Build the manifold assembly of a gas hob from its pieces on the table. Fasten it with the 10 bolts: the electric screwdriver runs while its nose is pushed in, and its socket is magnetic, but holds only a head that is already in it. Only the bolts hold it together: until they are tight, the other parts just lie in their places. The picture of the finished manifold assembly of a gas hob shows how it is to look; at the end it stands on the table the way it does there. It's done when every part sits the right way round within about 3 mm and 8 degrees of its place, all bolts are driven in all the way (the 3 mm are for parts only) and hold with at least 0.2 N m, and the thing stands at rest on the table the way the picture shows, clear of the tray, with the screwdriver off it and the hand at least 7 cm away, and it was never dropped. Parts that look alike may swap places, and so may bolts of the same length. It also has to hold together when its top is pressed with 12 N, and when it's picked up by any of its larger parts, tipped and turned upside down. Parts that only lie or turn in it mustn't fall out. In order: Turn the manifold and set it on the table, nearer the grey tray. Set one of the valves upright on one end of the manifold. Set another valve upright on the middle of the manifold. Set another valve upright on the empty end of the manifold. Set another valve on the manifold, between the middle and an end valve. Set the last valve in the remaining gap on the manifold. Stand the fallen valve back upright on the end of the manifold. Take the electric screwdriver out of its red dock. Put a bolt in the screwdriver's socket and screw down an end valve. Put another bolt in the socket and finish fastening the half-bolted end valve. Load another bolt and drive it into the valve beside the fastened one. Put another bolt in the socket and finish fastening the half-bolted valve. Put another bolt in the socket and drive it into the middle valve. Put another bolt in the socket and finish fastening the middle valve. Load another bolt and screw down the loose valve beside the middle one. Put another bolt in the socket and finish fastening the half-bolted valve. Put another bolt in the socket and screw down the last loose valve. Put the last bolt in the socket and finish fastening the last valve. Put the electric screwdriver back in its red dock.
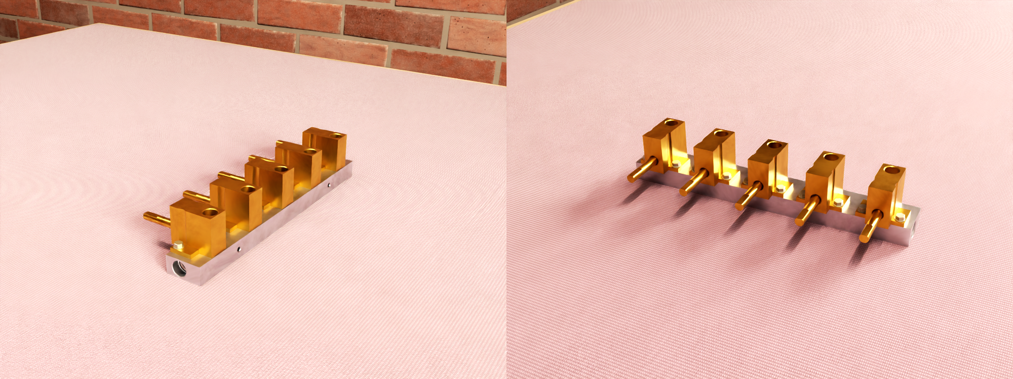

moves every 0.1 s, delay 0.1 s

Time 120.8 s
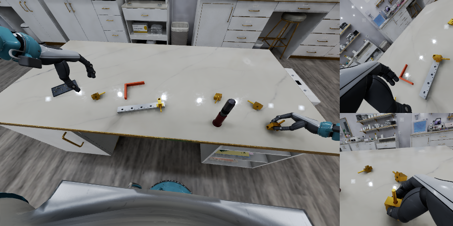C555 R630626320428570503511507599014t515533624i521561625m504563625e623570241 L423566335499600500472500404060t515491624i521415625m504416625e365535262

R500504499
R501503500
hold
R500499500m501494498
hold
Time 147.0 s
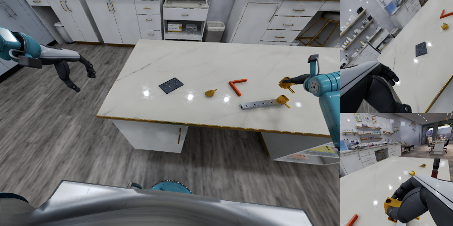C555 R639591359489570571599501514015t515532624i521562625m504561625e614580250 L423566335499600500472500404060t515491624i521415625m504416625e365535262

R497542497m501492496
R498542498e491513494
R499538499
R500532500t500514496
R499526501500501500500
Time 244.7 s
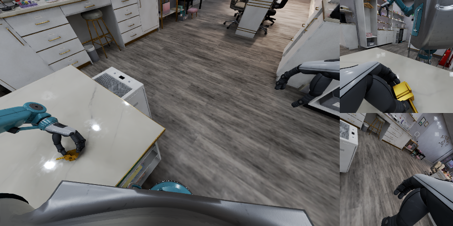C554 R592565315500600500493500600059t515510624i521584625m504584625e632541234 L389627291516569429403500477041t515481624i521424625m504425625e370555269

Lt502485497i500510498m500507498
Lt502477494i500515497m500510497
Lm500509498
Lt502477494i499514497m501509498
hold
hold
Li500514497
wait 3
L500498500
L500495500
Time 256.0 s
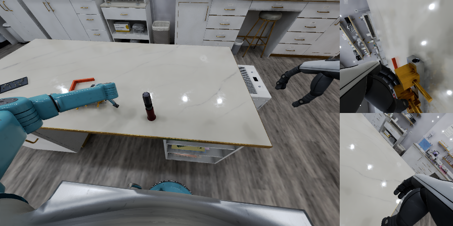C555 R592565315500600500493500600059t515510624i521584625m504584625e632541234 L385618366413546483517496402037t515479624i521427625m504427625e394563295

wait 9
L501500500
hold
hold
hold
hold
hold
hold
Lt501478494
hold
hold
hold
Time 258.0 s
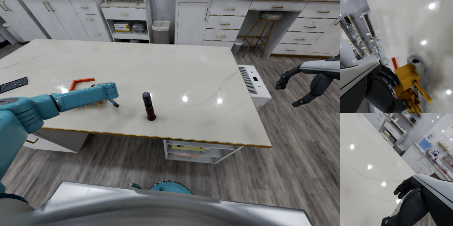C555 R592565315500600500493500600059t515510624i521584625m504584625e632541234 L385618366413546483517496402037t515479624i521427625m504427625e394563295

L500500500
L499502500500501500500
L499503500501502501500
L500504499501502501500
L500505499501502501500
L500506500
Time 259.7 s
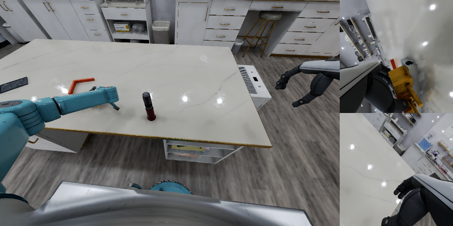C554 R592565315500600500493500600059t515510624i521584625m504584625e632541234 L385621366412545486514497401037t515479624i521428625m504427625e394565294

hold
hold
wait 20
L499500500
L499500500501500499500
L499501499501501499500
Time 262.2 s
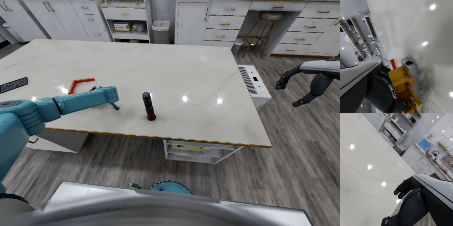C554 R592565315500600500493500600059t515510624i521584625m504584625e632541234 L385621366412546486514498401037t515479624i521428625m504427625e394565294

L500501499500501499500
L500502499500501499500
hold
L499502500
L498502500i499509498m500510497
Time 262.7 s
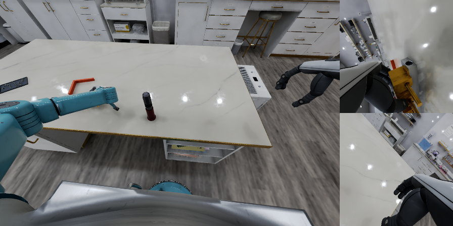C554 R592565315500600500493500600059t515510624i521584625m504584625e632541234 L385622366412547488513498401035t514479624i521431624m504427625e393565294

Lt503478495
hold
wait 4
L497502500
hold
L496503500
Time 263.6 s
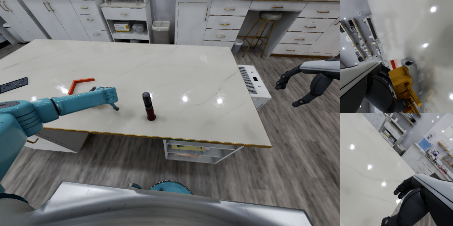C554 R592565315500600500493500600059t515510624i521584625m504584625e632541235 L385622366412547488513498401035t515478624i521431624m503427626e393565294

hold
L496503500
hold
Li500509498
hold
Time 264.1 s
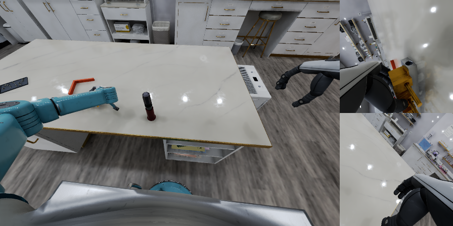C554 R592565315500600500493500600059t515510624i521584625m504584625e632541235 L385622366413547488513498401035t514478624i521431624m503427626e393565294

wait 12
Lm501511496
hold
hold
hold
hold
hold
Lt504478494
hold
hold
hold
hold
hold
hold
L496504500
hold
L496504499499500499500
L496504498498502498500
L497504498498503497500
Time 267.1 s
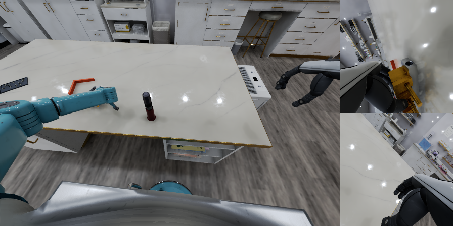C554 R592565315500600500493500600059t515510624i521584625m504584625e632541235 L385622366413548488512498401035t514479624i521431624m504427625e392564293

L497504498498503497500
L497505499498503498500
L497505499499502498500
hold
L497506499
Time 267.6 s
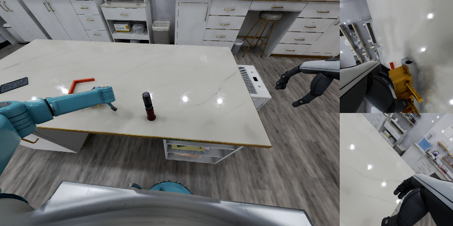C554 R592565315500600500493500600059t515510624i521584625m504584625e632541235 L385622366414551491507496400035t515478624i521431624m503427625e390563292

hold
hold
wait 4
L497506500
L497507500498501499500
L497508499t505478495
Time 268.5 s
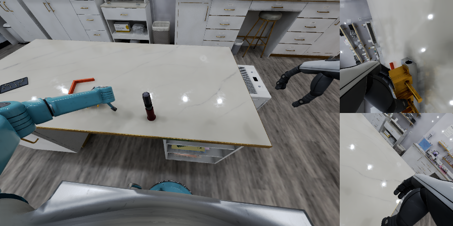C554 R592565315500600500493500600059t515510624i521584625m504584625e632541235 L385622366414551491507495400035t514479624i521431624m503427625e390564292

L497508499
hold
Lm501510497
hold
hold
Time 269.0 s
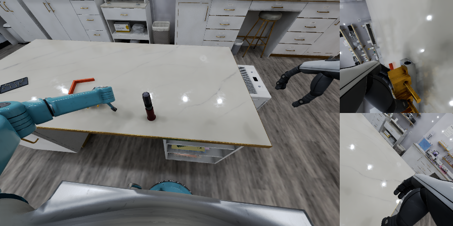C554 R592565315500600500493500600059t515510624i521584625m504584625e632541235 L385622366414551492506494400035t514479624i521431624m504428625e390564292

hold
hold
hold
hold
hold
Lt506477494
hold
hold
hold
hold
hold
L496507500
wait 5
Lt506477494
hold
hold
Lm500509498
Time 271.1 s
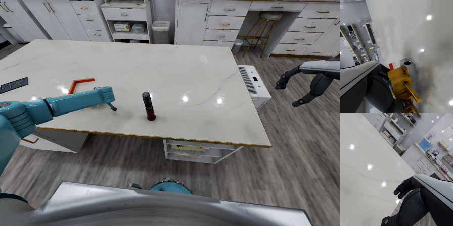C554 R592565315500600500493500600059t515510624i521584625m504584625e632541235 L385623366414551492506494400035t514479624i521431624m504428625e390564292

hold
Lt507477495
hold
hold
hold
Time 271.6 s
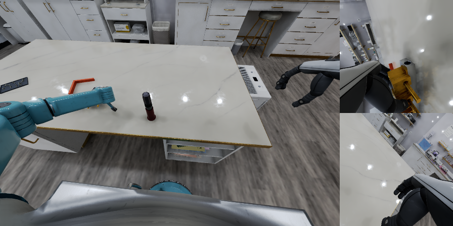C554 R592565315500600500493500600059t515510624i521584625m504584625e632541235 L385623366414551492506494400035t515480624i521431624m503429625e390564292

L496506499
L497504500t506477494
L497502500
L498501499
L499501499t504477494
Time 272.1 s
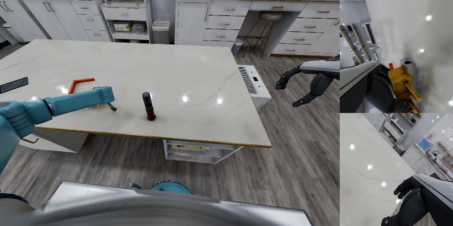C554 R592565315500600500493500600059t515510624i521584625m504584625e632541235 L385622365414551491506494400035t517479624i521430625m503429625e389563292

L499501500t502477494
L500500500m502509497
Lt501478495
L500500500t500478495
hold
L501500500t499479495
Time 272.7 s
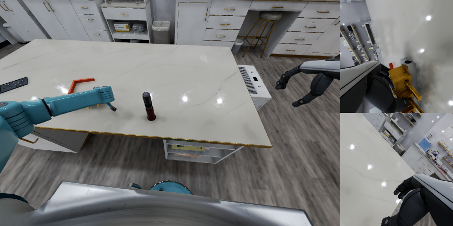C554 R592565315500600500493500600059t515510624i521584625m504584625e632541234 L385622365415551491506494400034t518478624i521430625m504428625e389563291

hold
L501500499
Lt499479494
L500499500t498479494
L499497501
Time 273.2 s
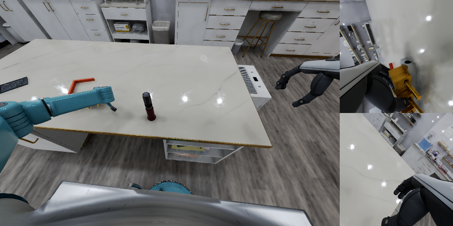C555 R592565315500600500493500600059t515510624i521584625m504584625e632541234 L386622365415551491506494400034t518477624i522430625m504427626e389563291

L500498501
L500500500m500511496
hold
L500501500
Lt498480494
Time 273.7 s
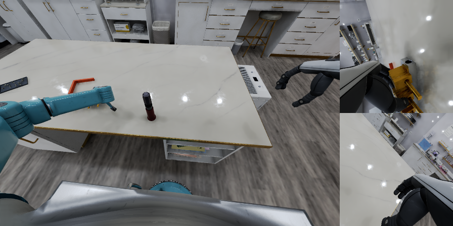C555 R592565315500600500493500600059t515510624i521584625m504584625e632541234 L386622365415551491506494400034t517477624i521430625m504427626e389563291

L500501500
L501501500t497480495m501512496
hold
hold
hold
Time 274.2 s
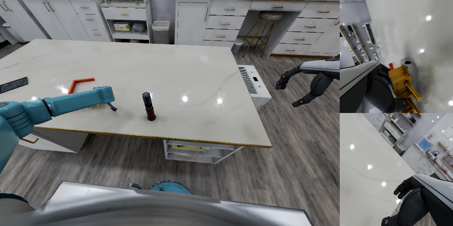C555 R592565315500600500493500600059t515510624i521584625m504584625e632541234 L386622365415551491506494400034t515478624i521430625m504427626e390563291

hold
hold
hold
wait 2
L499499500
L500497500
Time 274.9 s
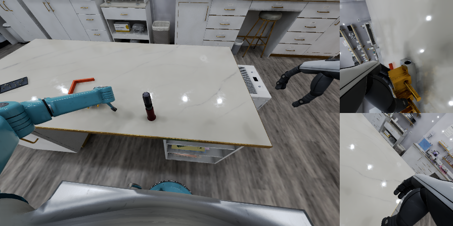C555 R592565315500600500493500600059t515510624i521584625m504584625e632541234 L386622365415551491506494400034t515478624i521430625m504427626e389563291

L501498500
hold
L501501500
L500501500
L500501500
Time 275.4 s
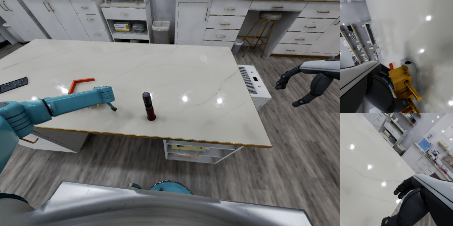C555 R592565315500600500493500600059t515510624i521584625m504584625e632541234 L386622365415551491506494400034t515478624i521430625m504427626e390563291

hold
L501501500
hold
hold
hold
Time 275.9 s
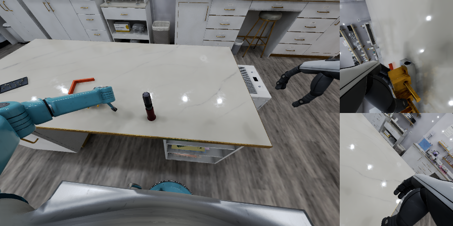C554 R592565315500600500493500600059t515510624i521584625m504584625e632541234 L386622365415551491506494400034t514478624i521430625m504426626e390564292

L500500499
L500500499500501499500t501480495
L500499499501501499500
L500499500501500499500
L500500500501500499500
hold
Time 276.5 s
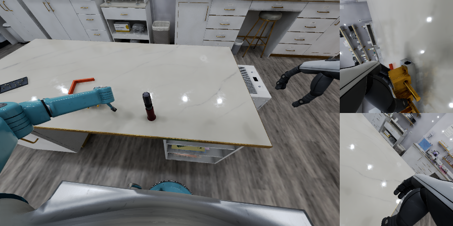C554 R592565315500600500493500600059t515510624i521584625m504584625e632541234 L386622365415553492506495400034t514478624i521430625m504426626e389563291

L500499500
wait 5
L500499500
L499499501
hold
hold
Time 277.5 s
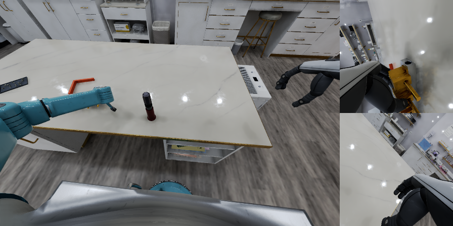C554 R592565315500600500493500600059t515510624i521584625m504584625e632541234 L386622365416553493505495400034t514478624i521430625m504427626e389563291

L500500500t501479495
L500501500
hold
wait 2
L500500499
hold
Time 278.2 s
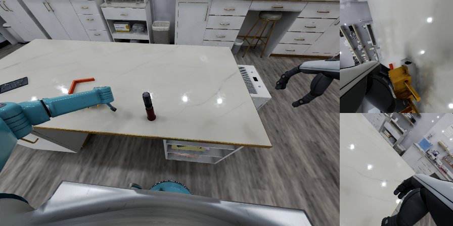C554 R592565315500600500493500600059t515510624i521584625m504584625e632541234 L386622365416553493505495400034t514478624i521430625m504426626e389563291

hold
L500499500
L501498499
hold
Li499510498
hold
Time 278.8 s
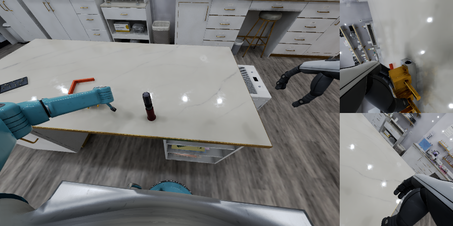C555 R592565315500600500493500600059t515510624i521584625m504584625e632541234 L386622365416553493505495400034t516477624i521430625m504426626e388563290

L500500500
hold
L500501500
L501500501
L502499500m501513495
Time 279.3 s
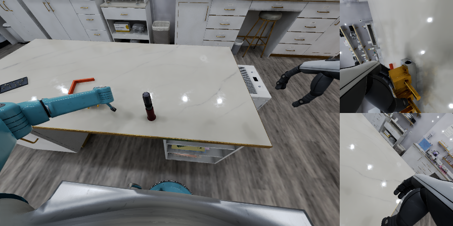C554 R592565315500600500493500600059t515510624i521584625m504584625e632541234 L386622365416553493505495400034t515477624i521430625m504426626e389563291

L501498498
L499499499
hold
Lt501477493i500514496m500513497
L500500500i500514496
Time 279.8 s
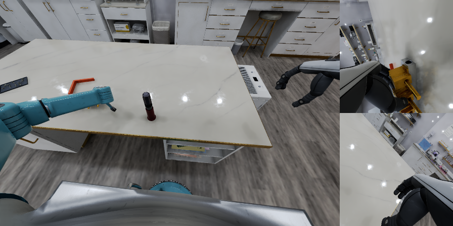C554 R592565315500600500493500600059t515510624i521584625m504584625e632541234 L386622365416553493505495400032t516476624i521430625m504428625e388563290

hold
L500499499t501479494i499504499m501515495
L500498500t500480494i500500501m501516495
Li500499501
L499499501t499480494i500501500m501518494
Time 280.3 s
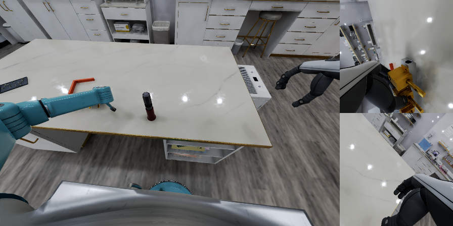C554 R592565315500600500493500600059t515510624i521584625m504584625e632541234 L386621364416553493506495400023t517471623i521440623m503427627e388563290

Li500503499m501519493
Lm501520493
L500500500i500501500
hold
L500499500
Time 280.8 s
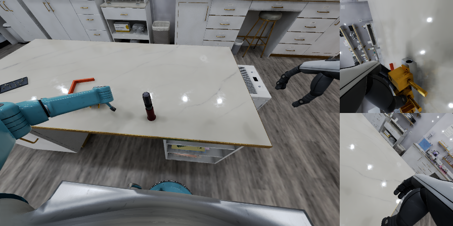C554 R592565315500600500493500600059t515510624i521584625m504584625e632541234 L386621364416553493505495400022t517471623i521442623m503426627e388563290

L501499499t499482494
hold
Lt499483495m502521492
L500500500
hold
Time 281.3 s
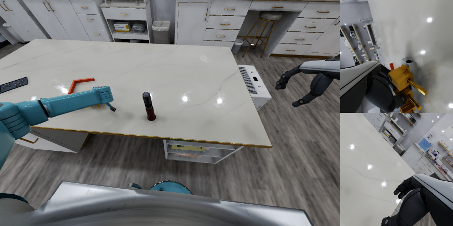C555 R592565315500600500493500600059t515510624i521584625m504584625e632541234 L386621364416553493505495400021t517470623i521442623m504426627e388563290

Lm500520492
Lm500520492
L500499500t498483495i500500501m501521492
Lm501522491
hold
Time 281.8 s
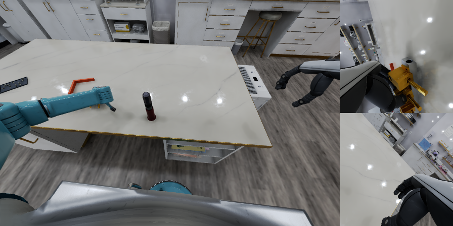C555 R592565315500600500493500600059t515510624i521584625m504584625e632541234 L386621364415553493505495400022t517470623i521441623m504426627e388563290

L501500500m501522491
hold
hold
L500500500
hold
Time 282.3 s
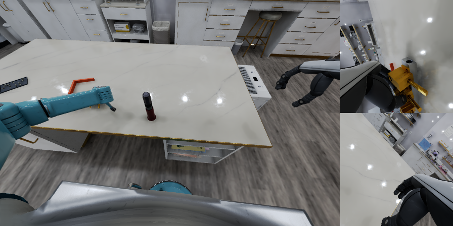C555 R592565315500600500493500600059t515510624i521584625m504584625e632541234 L386621364416553493505495400022t516470623i521441624m504426627e388563290

hold
L499498500
L500498500
Lm501522490
L501500500t498484495i500506497m501520492
Li500505497m501521491
